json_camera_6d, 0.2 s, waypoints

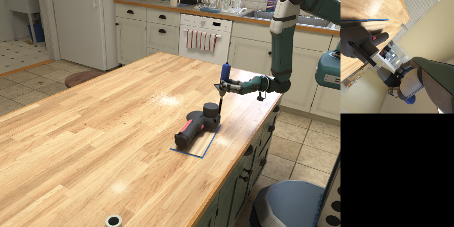R 223 -126 1201, -89 -30 34, -44 39 -81, 26, tips 15 25 124, 24 66 125, 6 66 125. Base. Camera 653, 4 -88 -47
{"arm": {"position": [0.223, -0.126, 1.201], "rotation": [-0.113, 0.871, 0.478, -0.443, 0.386, -0.809], "gripper": 0.026, "thumb": [0.015, 0.025, 0.124], "index": [0.024, 0.066, 0.125], "middle": [0.006, 0.066, 0.125]}, "base": [0.000, 0.000, 0.000]}

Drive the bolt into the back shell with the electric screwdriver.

{"arm": {"position": [0.223, -0.120, 1.205], "rotation": [-0.113, 0.871, 0.478, -0.444, 0.386, -0.809], "gripper": 0.011, "thumb": [0.017, 0.056, 0.113], "index": [0.021, 0.050, 0.120], "middle": [0.005, 0.049, 0.118]}, "base": [0.000, 0.000, 0.000]}
